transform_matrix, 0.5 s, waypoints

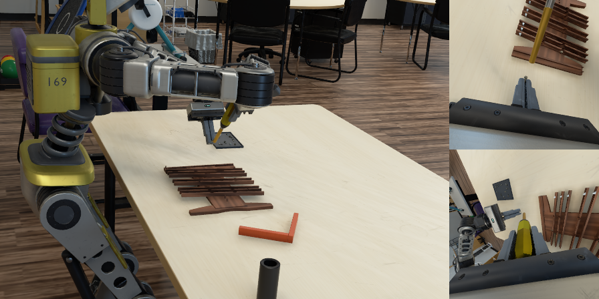R 430 14 957, -1 64 -77, -1 -77 -64, 31. L 430 164 819, 0 -60 -80, -100 -1 0, 2. Base. Camera -263 -1587 1481, 37 86 -34, 93 -37 7
right matrix: 1.000 -0.005 -0.007 0.430 0.000 -0.769 0.639 0.014 -0.009 -0.639 -0.769 0.957; gripper: 0.031
left matrix: 0.007 -1.000 0.001 0.430 -0.799 -0.006 -0.602 0.164 0.602 0.004 -0.799 0.819; gripper: 0.002
base: 0.000 0.000 0.000

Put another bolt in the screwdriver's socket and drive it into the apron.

right matrix: 1.000 -0.005 -0.007 0.429 0.001 -0.768 0.640 0.013 -0.008 -0.640 -0.768 0.957; gripper: 0.021
left matrix: 0.007 -1.000 0.001 0.429 -0.799 -0.006 -0.601 0.153 0.601 0.003 -0.799 0.818; gripper: 0.000
